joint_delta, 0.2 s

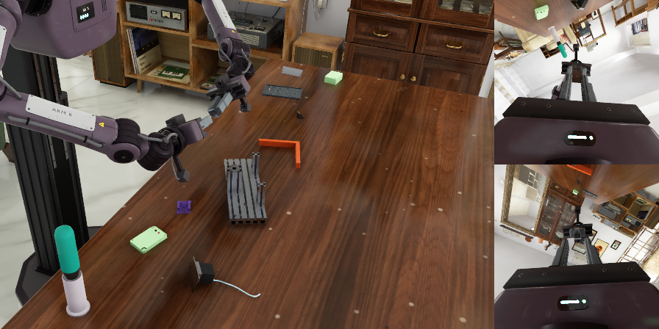R joints 54 59 -87 97 -7 46 21, 474 -66 247, 7 99 -12, -87 0 -50, 30. L joints 57 54 -91 97 -4 40 23, 475 24 243, 7 -99 -13, 87 0 50, 17. Torso joints 801. Base. Camera 975 -1108 873, -28 79 -54, 93 36 4

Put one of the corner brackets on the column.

R500500500499500501500500 L494491505499507495500483 B500500500
